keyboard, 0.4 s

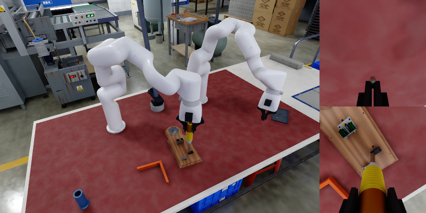R 109 644 680, 0 100 -1, 96 -1 -28, 34. L 601 788 900, -17 95 -27, 76 -4 -65, 2. Camera 858, -3 60 80, 100 6 0

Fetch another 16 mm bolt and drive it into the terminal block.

R> x13 L> a36 r1 s17 k5 e16 l1 x2
